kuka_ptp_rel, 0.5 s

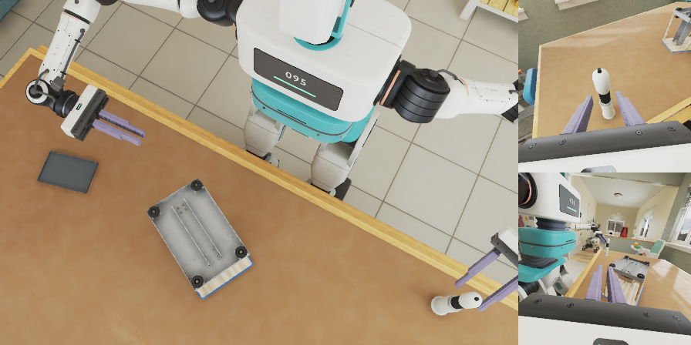R joints 56 80 -78 81 -9 92 -112, 369 -300 216, -9 99 -9, 100 9 0, 12. L joints 121 139 -109 106 -70 65 -57, 304 561 148, 74 -26 -62, -34 -94 -1, 56. Torso joints 327. Base. Camera 624 176 1220, -30 -16 -94, -49 87 0

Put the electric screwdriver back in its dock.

R: PTP_REL {A1 -0.10, A2 -0.11, A3 -0.07, A4 -0.14, A5 -0.02, A6 0.00, A7 -0.17}
L: PTP_REL {A1 -1.74, A2 0.90, A3 7.32, A4 0.14, A5 2.27, A6 5.67, A7 1.18}
SET_torso({t1 1.3})
